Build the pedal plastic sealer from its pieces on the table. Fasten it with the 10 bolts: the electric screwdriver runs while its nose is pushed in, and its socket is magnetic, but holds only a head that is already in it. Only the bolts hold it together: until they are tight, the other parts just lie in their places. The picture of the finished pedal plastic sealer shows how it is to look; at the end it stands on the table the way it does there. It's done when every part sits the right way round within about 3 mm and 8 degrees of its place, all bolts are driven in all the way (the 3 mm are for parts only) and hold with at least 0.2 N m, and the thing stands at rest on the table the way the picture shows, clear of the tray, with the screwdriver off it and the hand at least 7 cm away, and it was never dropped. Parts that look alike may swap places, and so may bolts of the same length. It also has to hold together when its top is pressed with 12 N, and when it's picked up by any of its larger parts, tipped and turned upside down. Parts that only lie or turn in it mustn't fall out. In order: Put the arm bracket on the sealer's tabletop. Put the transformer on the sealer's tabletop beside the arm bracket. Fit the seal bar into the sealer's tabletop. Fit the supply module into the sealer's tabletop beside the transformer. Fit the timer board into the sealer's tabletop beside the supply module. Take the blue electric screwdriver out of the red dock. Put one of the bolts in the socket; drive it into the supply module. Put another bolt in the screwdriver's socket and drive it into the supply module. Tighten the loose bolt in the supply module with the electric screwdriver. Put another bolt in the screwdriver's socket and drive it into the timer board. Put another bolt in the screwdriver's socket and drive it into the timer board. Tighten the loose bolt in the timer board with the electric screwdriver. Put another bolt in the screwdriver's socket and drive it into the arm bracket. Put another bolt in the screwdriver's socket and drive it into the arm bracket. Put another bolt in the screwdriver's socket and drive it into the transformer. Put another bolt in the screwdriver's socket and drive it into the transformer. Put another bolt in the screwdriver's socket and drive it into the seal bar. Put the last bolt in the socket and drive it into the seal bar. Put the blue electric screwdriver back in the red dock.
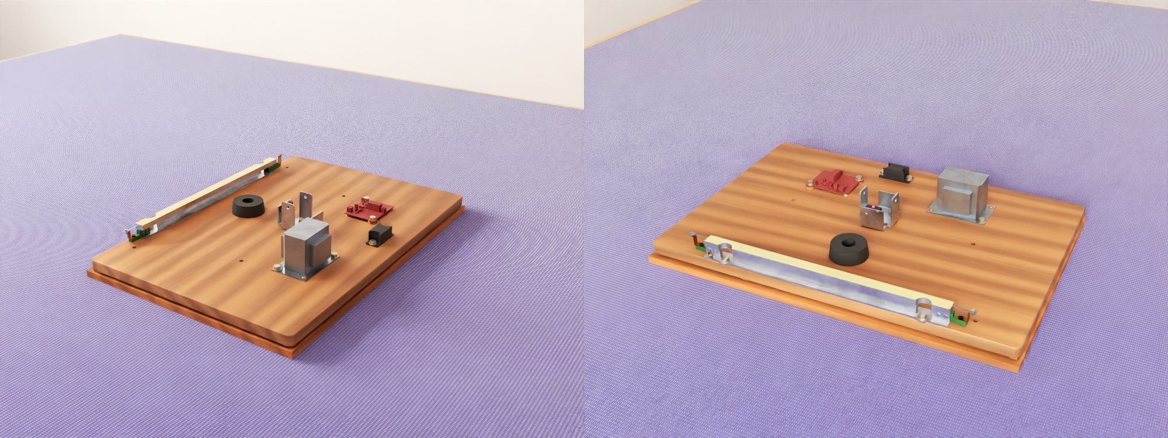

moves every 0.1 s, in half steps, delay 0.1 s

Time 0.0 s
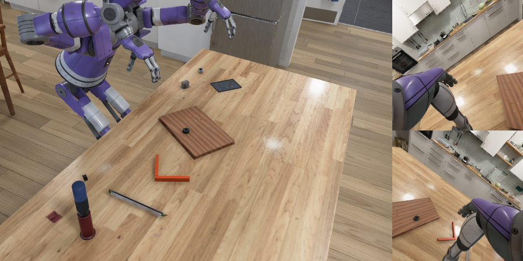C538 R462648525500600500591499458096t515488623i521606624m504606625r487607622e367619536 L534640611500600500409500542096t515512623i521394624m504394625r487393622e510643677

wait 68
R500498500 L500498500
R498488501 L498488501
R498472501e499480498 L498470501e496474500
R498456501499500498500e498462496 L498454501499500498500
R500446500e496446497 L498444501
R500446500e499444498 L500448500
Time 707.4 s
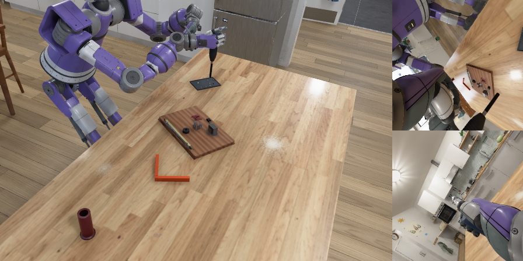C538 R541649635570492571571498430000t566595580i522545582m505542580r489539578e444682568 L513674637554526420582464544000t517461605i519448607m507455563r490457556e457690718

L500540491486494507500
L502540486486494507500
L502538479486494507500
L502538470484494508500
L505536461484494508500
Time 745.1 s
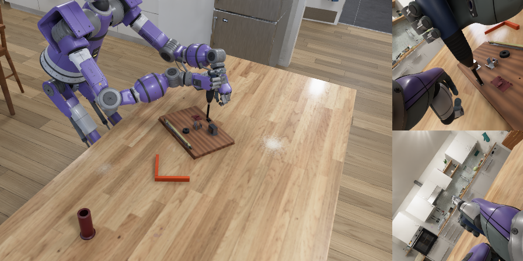C538 R542675582589492544544498410000t565595580i522545582m505542580r489539578e423697553 L543718589500600500457500590002t518465607i518441608m506457574r490460566e480687658

R498502501
R497500499
hold
R499500498
R500502500
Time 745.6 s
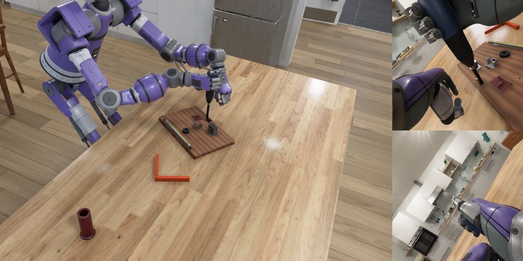C538 R541676582589492544544498410000t565595580i522545582m505542580r489539578e423697553 L543718589500600500457500590002t518465607i518441608m506457574r490460566e480687658

hold
hold
hold
R500502500
hold
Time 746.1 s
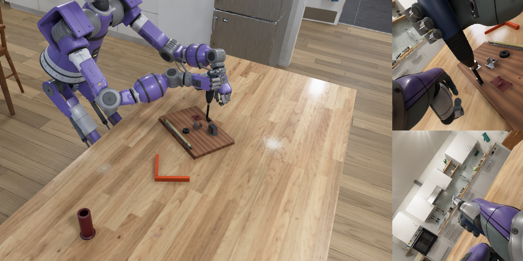C538 R541676582589492544544498410000t565595580i522545582m505542580r489539578e423697553 L543718589500600500457500590002t518465607i518441608m506457574r490460566e480687658

hold
hold
hold
hold
R500500500
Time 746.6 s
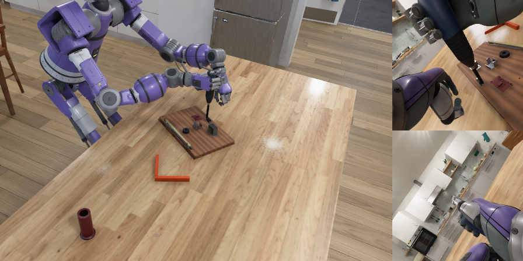C538 R541676582589492544544498410000t565595580i522545582m505542580r489539578e423697553 L543718589500600500457500590002t518465607i518441608m506457574r490460566e480687658

R500498500
R500494500
R500492500
hold
hold
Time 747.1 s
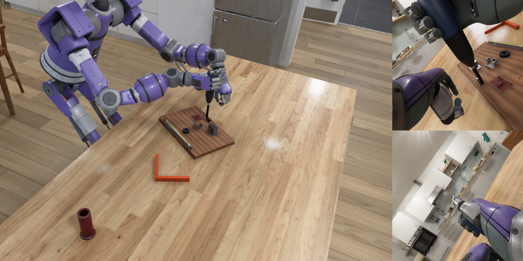C538 R541675582589492544544498410000t565595580i522545582m505542580r489539578e423697553 L543718589500600500457500590002t518465607i518441608m506457574r490460566e480687658

hold
hold
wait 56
R502498499
R502500499e504496494
R501500502
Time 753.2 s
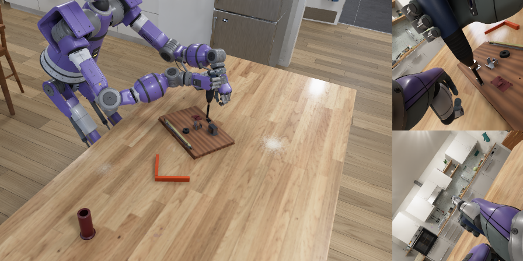C538 R542675582589492544544498410000t565595580i522545582m505542580r489539578e423697553 L543718589500600500457500590002t518465607i518441608m506457574r490460566e480687658

hold
R499500503
hold
R499500498
R499500498
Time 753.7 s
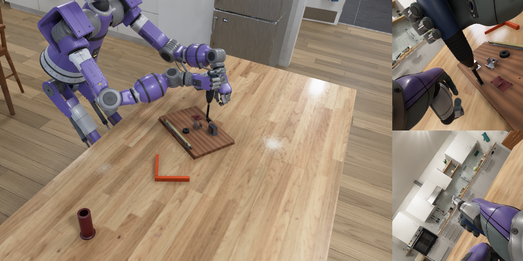C538 R542676582589492544544498410000t565595580i522545582m505542580r489539578e423697552 L543718589500600500457500590002t518465607i518441608m506457574r490460566e480687658

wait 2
R500500500
hold
R498500501
R498500501
hold
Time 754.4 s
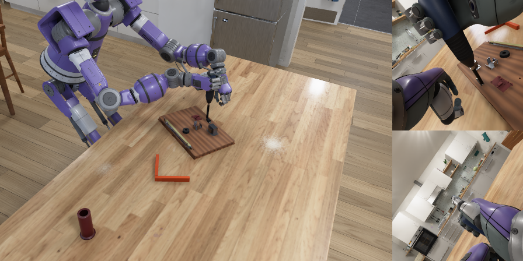C538 R541676582589492544544498410000t565595580i522545582m505542580r489539578e423697553 L543718589500600500457500590002t518465607i518441608m506457574r490460566e480687658

hold
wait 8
R500500500
R500502500
hold
hold
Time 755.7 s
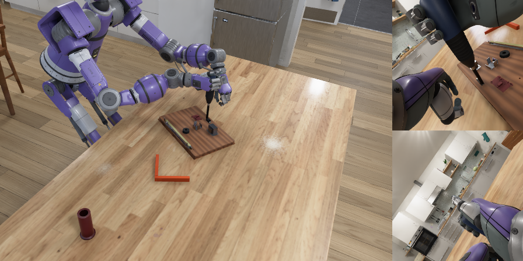C538 R541677582589492544544498410000t565595580i522545582m505542580r489539578e422697553 L543718589500600500457500590002t518465607i518441608m506457574r490460566e480687658

R500500500
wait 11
R500500500
hold
R500502500
hold
hold
hold
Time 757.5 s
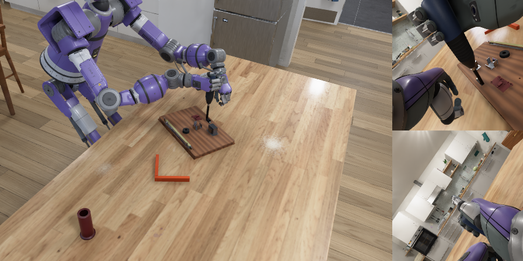C538 R541677582589492544544498410000t565595580i522545582m505542580r489539578e422698553 L543718589500600500457500590002t518465607i518441608m506457574r490460566e480687658

hold
hold
hold
hold
hold
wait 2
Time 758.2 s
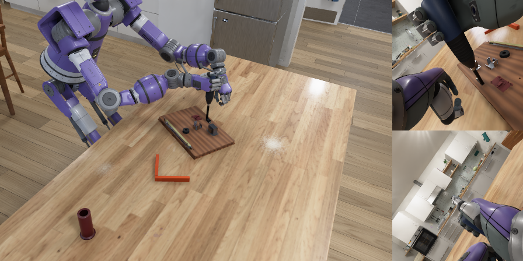C538 R541677582589492544544498410000t565595580i522545582m505542580r489539578e422698553 L543718589500600500457500590002t518465607i518441608m506457574r490460566e480687658

R501502502
hold
R501504502
R500506500
hold
R500506500
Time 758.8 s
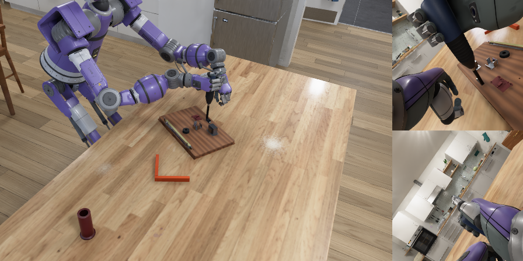C538 R542677582589492544544498410000t565595580i522545582m505542580r489539578e422698553 L543717589500600500457500590002t518465607i518441608m506457574r490460566e480687658

R500504500
hold
hold
hold
hold
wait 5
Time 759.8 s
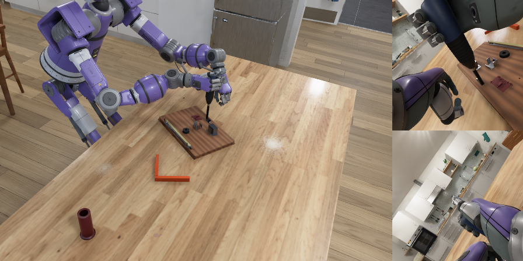C538 R542677582589493544544498410000t565595580i522545582m505542580r489539578e423698553 L543717589500600500457500590002t518465607i518441608m506457574r490460566e480687658

hold
hold
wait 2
R502506499
hold
hold
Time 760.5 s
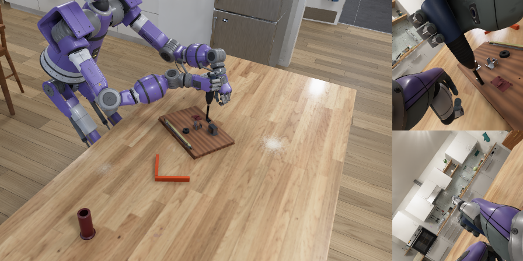C538 R542678582589493544544498410000t565595580i522545582m505542580r489539578e423698553 L543717589500600500457500590002t518465607i518441608m506457574r490460566e480687658

hold
hold
hold
hold
hold
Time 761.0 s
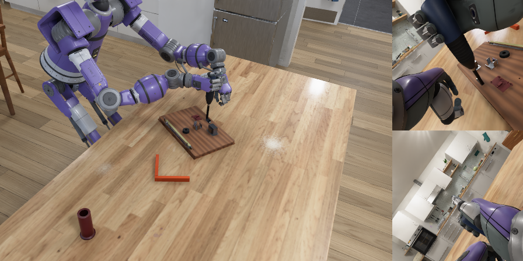C538 R542678582589493544544498410000t565595580i522545582m505542580r489539578e423698553 L543717589500600500457500590002t518465607i518441608m506457574r490460566e480687658

hold
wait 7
R500506500
hold
hold
hold
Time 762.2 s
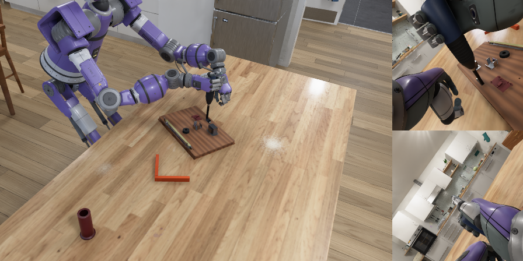C538 R542678582589493544544498410000t565595580i522545582m505542580r489539578e423698553 L543717589500600500457500590002t518465607i518441608m506457574r490460566e480687658

hold
hold
hold
hold
hold
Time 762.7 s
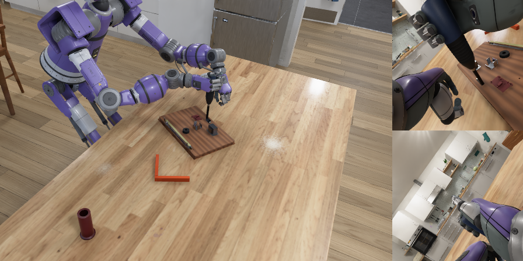C538 R542678582589493544544498410000t565595580i522545582m505542580r489539578e423698553 L543717589500600500457500590002t518465607i518441608m506457574r490460566e480687658

hold
hold
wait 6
R499506498
hold
hold
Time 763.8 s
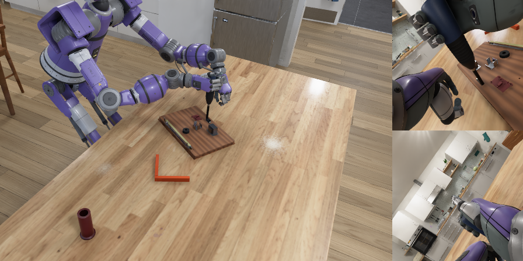C538 R542678582589493544544498410000t565595580i522545582m505542580r489539578e423698553 L543717589500600500457500590002t518465607i518441608m506457574r490460566e480687658

hold
hold
hold
hold
hold
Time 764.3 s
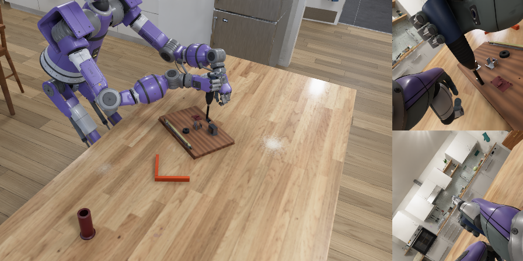C538 R542678582589493544544498410000t565595580i522545582m505542580r489539578e422698553 L543717589500600500457500590002t518465607i518441608m506457574r490460566e480687658

hold
hold
hold
hold
hold
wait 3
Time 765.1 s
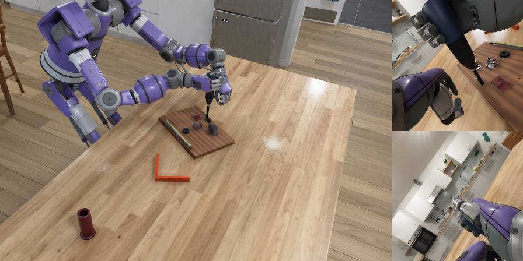C538 R542678582589493544544498410000t565595580i522545582m505542580r489539578e422698553 L543717589500600500457500590002t518465607i518441608m506457574r490460566e480687658

R500506500
R500508500
hold
R502508499
R502508499
hold
